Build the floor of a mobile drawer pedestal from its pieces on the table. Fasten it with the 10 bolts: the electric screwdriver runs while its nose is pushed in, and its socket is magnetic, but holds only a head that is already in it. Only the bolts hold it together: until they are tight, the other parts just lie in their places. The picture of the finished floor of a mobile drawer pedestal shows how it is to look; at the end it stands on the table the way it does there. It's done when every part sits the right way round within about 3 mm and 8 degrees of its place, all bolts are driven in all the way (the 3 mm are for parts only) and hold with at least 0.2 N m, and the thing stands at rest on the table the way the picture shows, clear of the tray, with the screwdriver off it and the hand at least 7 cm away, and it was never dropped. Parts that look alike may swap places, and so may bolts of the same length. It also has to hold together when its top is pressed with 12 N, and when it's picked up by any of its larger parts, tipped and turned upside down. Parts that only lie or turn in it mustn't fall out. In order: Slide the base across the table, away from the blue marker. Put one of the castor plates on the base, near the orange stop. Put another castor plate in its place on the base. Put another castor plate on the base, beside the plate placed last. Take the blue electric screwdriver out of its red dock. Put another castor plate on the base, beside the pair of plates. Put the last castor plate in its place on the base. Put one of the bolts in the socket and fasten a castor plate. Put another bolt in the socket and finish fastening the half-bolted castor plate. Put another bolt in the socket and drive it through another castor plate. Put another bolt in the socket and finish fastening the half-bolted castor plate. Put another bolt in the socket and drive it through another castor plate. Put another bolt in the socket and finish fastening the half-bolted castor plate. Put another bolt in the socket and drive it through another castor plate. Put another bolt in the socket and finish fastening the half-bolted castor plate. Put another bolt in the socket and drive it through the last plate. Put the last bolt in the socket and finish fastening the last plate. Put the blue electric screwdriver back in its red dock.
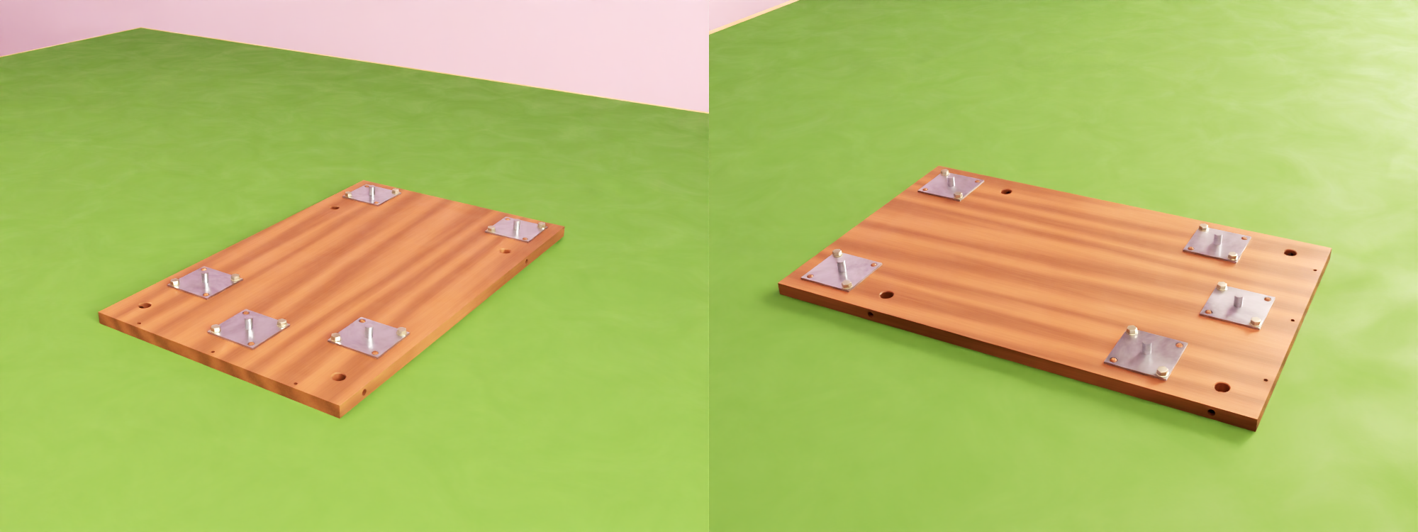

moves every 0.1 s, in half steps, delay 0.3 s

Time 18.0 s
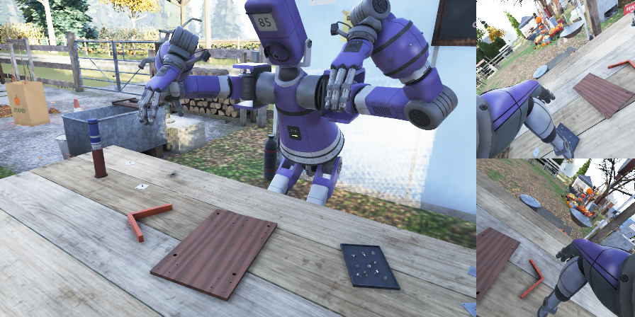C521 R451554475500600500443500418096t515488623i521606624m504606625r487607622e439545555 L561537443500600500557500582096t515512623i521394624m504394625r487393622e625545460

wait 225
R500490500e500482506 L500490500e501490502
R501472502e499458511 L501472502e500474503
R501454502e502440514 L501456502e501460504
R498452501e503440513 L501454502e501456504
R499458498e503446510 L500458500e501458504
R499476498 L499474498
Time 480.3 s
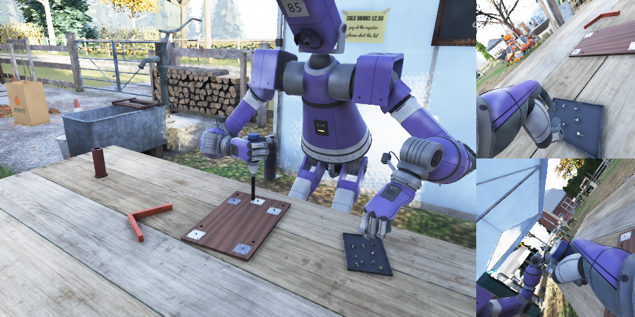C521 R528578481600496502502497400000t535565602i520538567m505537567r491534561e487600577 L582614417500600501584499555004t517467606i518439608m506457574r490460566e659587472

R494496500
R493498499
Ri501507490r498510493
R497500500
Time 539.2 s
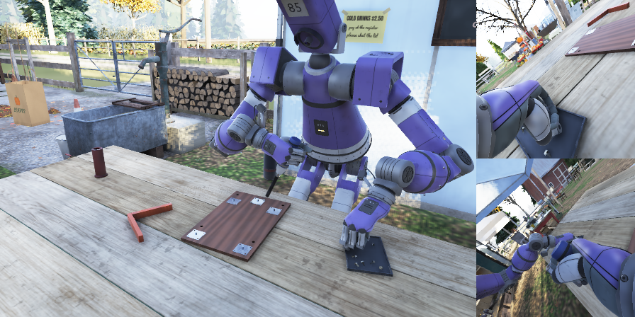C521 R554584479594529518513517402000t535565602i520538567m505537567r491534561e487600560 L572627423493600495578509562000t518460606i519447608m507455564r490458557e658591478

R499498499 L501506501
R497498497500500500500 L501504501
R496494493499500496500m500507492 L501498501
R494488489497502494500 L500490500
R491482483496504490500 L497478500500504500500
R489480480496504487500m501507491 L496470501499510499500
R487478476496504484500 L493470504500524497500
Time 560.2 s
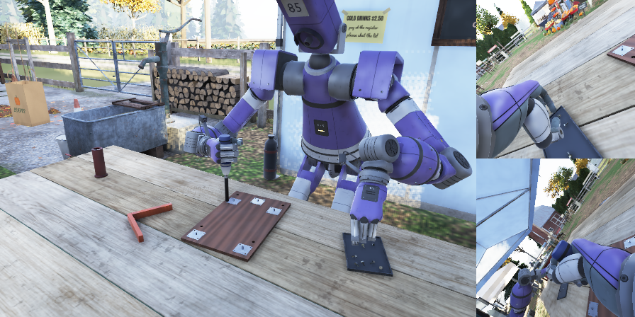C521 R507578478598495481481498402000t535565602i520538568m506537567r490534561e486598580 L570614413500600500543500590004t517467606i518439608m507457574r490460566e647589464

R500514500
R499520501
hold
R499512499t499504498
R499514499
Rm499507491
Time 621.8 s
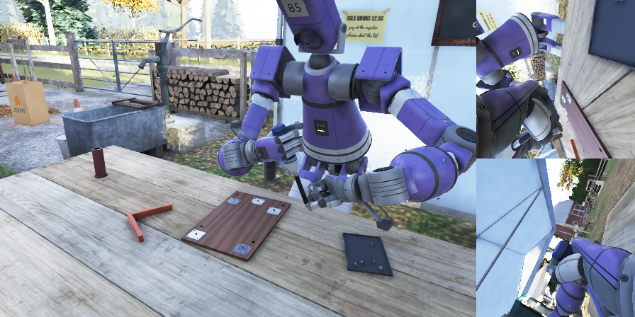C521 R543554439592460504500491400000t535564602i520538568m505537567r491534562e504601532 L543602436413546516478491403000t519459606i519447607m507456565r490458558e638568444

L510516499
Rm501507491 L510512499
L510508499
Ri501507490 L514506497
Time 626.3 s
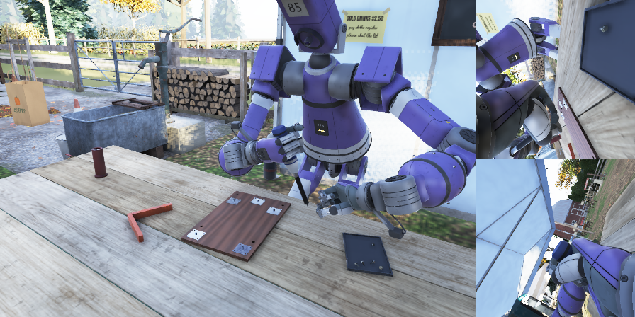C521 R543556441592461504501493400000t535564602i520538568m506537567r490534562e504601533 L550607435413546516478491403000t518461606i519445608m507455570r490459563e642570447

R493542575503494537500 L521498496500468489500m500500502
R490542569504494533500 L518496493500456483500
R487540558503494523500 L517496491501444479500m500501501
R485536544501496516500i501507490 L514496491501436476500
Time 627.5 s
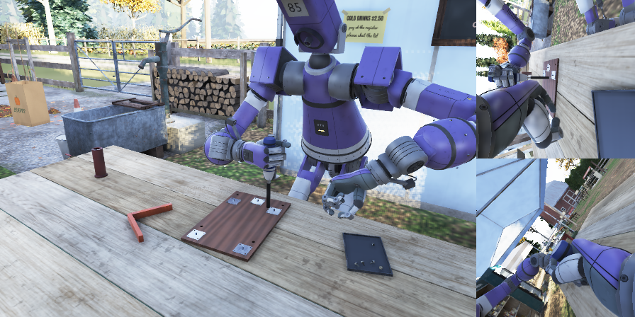C521 R538576466600495509509499400000t535564602i520538568m505537567r491534562e488601558 L560607427454574451565491425004t517467606i518439608m506456574r490460566e664552455

Rr499510492 L511500480521430493500
L511500480521432496500e486510489
L513502479521432499500
L514504480521432501500
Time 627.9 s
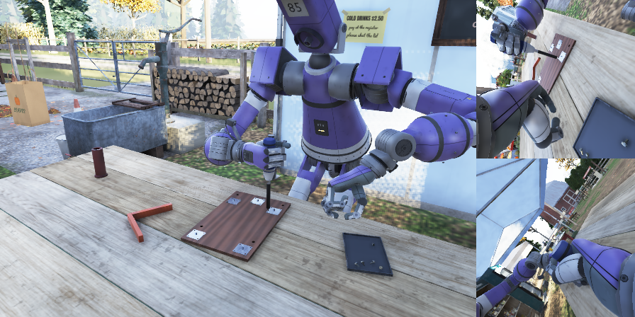C521 R538576466600495509509499400000t535564602i520538568m505537567r491534562e488601558 L564607424486584448592492463004t517467606i518439608m506456574r490460566e663552454

L514506480521432504500
L516508479520432506500
Ri501507490 L516508479518432507500
Rm501507491 L516508479517432511500
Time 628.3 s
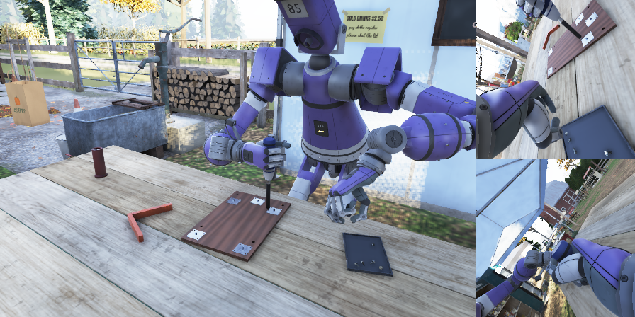C521 R538576466600495509509499400000t535564602i520538568m505537567r491534562e488601558 L568608420510592461599493510004t517467606i518439608m506456574r490460566e660555452

L516508479514432514500
L518510479513432516500
L518508479510432516500
L520508480509432514500
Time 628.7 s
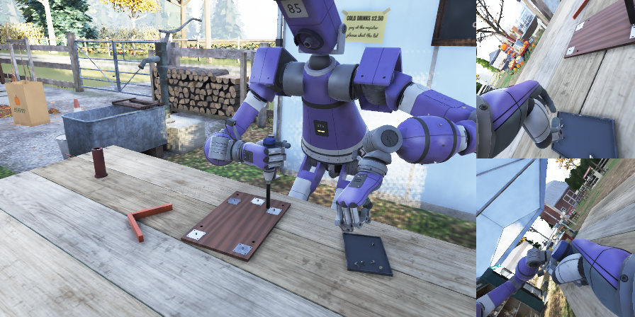C521 R538576466600495509509499400000t535564602i520538568m505537567r491534562e488601558 L571609417518596478587495549004t517467606i518439608m506456574r490460566e658559451

Rm500507491 L520506480506432514500e487512499
L520508480504432516500
L518508482500434514500
L517510486499440513500
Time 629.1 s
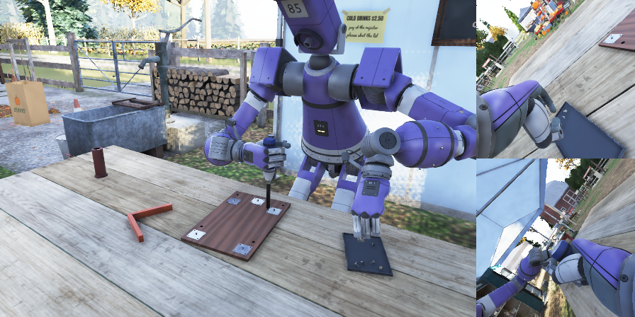C521 R538576466600495509509499400000t535564602i520538568m506537567r491534562e488601558 L575611412513599496548497587004t517467606i518439608m506456574r490460566e656562451

L516506487499450510500
L511504491499464507500
L506502494499478504500
L501502499500490503500
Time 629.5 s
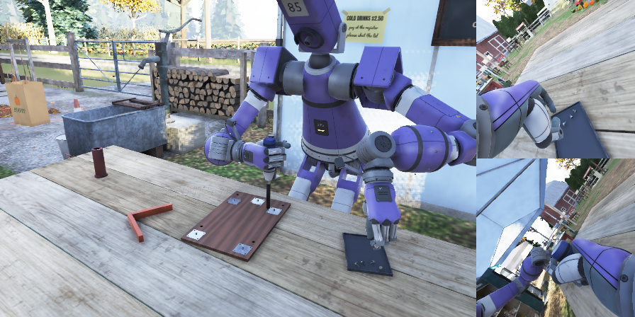C521 R538576466600495509509499400000t535564602i520538568m506537567r491534562e488601558 L578613409503600500505500600004t517467606i518439608m506456574r490460566e653566451

Ri502506490m499507491
L500500500
hold
hold
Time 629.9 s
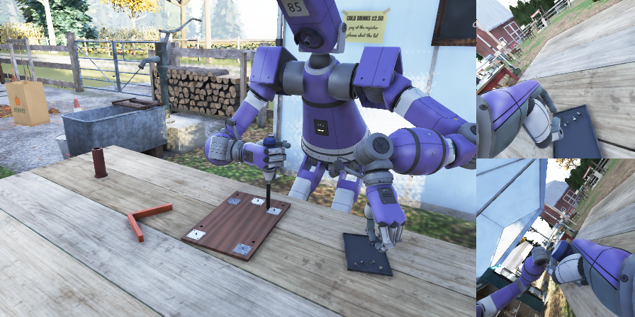C521 R538576466600495509509499400000t535564602i520538568m506537567r491534562e488601558 L579614408500600500491500600004t517467606i518439608m506456574r490460566e651568451

Ri501507490
Rm500507491
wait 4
Ri500507490
hold
hold
hold
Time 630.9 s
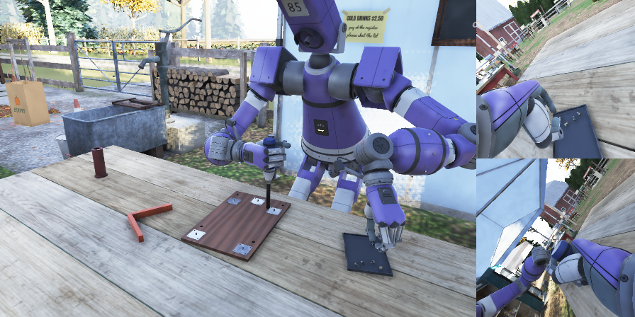C521 R538576466600495509509499400000t535564602i520538568m505537567r491534562e488601558 L579614408500600500491500600004t517467606i518439608m506456574r490460566e651568451

R500500500
R497502500
Rm501507491
R497502500
R500504500
R500504500
R500504500
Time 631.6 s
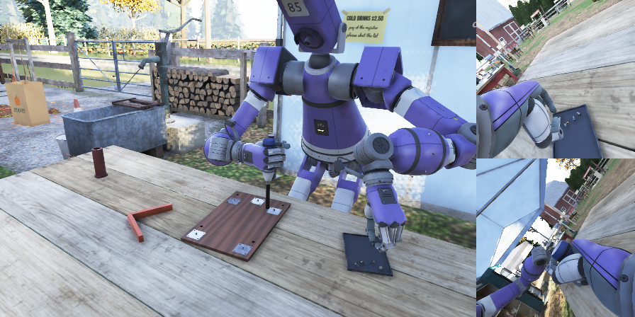C521 R538577466600495509509499400000t535564602i520538568m505537567r491534562e488601558 L579614408500600500491500600004t517467606i518439608m506456574r490460566e651568451

R500504500i501507490
R500506500m500507491
R500506500
R500504500
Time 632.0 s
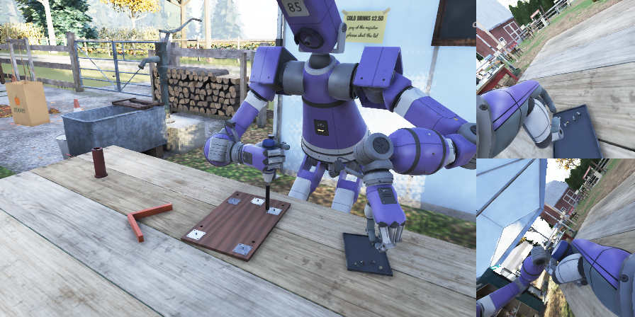C521 R538577466600495509509499400000t535564602i520538568m506537567r491534562e489601558 L579614408500600500491500600004t517467606i518439608m506456574r490460566e651568451

R500504500
R500504500
R500498500
Rm499507491
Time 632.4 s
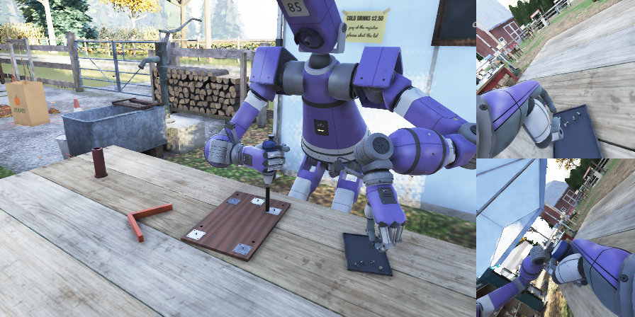C521 R538579466600495509509499400000t535564602i520538568m506537567r491534562e489601558 L579614408500600500491500600004t517467606i518439608m506456574r490460566e651568451

hold
hold
hold
hold
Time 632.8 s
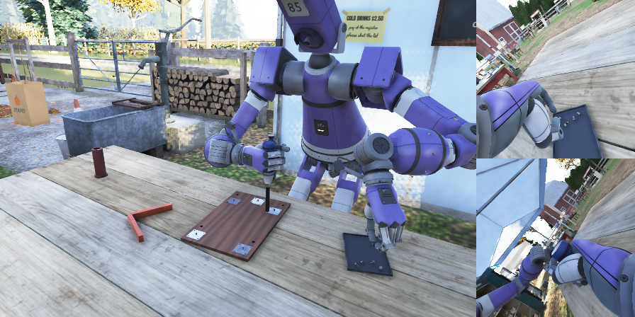C521 R538579466600495509509499400000t535564602i520538568m505537567r491534562e489601558 L579614408500600500491500600004t517467606i518439608m506456574r490460566e651568451

hold
R500500500
R500506500m500507491
R500514500
R500520500i502506490
R500518500
hold
R499514499r499510491
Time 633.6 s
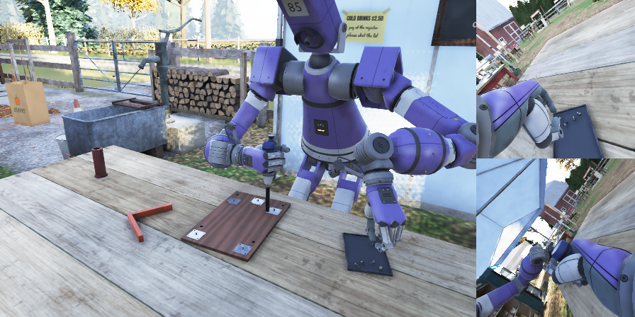C521 R538580466600496509509499400000t535564602i520538568m505537567r491534562e490601558 L580614408500600500491500600004t517467606i518439608m506456574r490460566e651568451

hold
R496512499501500499500i500507490
hold
hold
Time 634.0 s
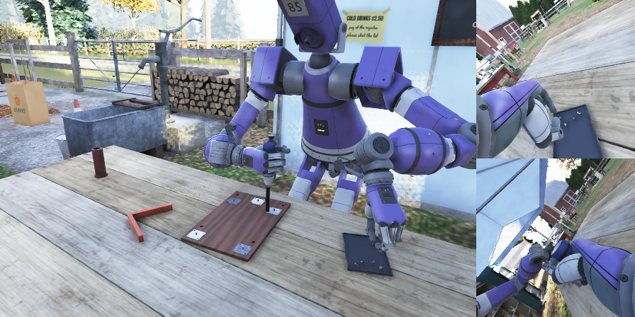C521 R538580466600497509509499400000t535564602i521538568m505537567r491534562e490601558 L580614408500600500491500600004t517467606i518439608m506456574r490460566e651568451

hold
Rr499510492
hold
hold
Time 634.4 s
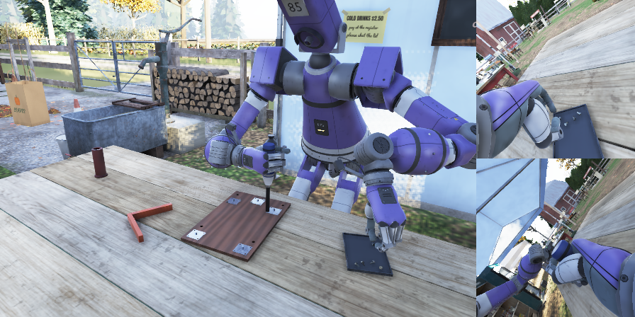C521 R538580466600497509509499400000t535564602i520538568m505537567r491534561e489601558 L580614408500600500491500600004t517467606i518439608m506456574r490460566e651568451

hold
R499512499
hold
hold
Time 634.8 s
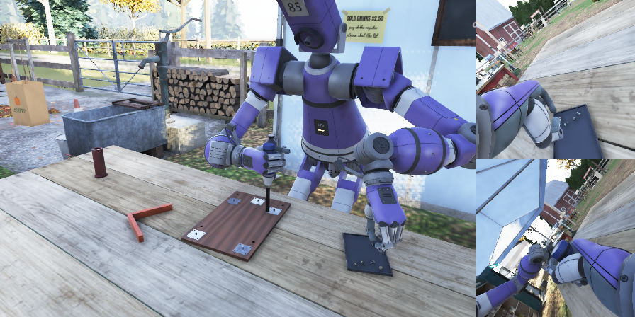C521 R538580466600497509509499400000t535564602i520538568m505537567r491534562e490601558 L580614408500600500491500600004t517467606i518439608m506456574r490460566e651568451

hold
hold
hold
hold
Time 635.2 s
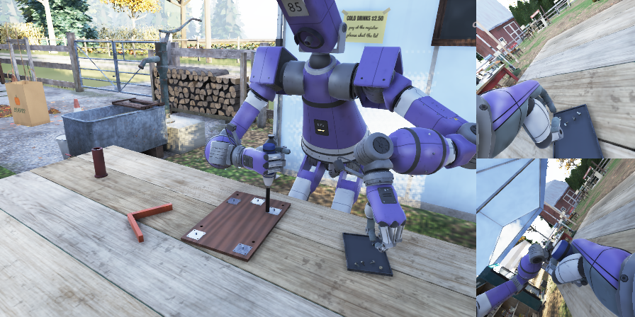C521 R538581466600497509509499400000t535564602i520538568m505537567r491534562e490601558 L580614408500600500491500600004t517467606i518439608m506456574r490460566e651568451

R496512499
hold
hold
Rm500507492
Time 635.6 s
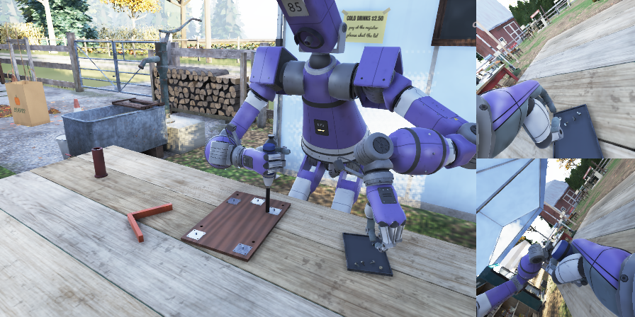C521 R538581466600497509509499400000t535564602i520538568m505537567r491534562e490602558 L580614408500600500491500600004t517467606i518439608m506456574r490460566e651568451

hold
hold
hold
hold
